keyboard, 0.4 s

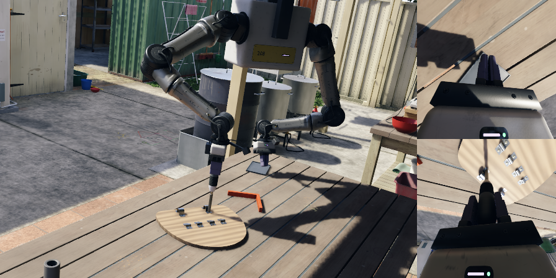R 108 612 1584, 0 100 0, -10 0 -99, 31. L 367 748 2083, 10 89 -44, -97 0 -23, 2. Base. Camera 801, 4 30 95, 99 -13 0

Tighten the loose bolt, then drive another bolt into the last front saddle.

R> r39 s1 x31
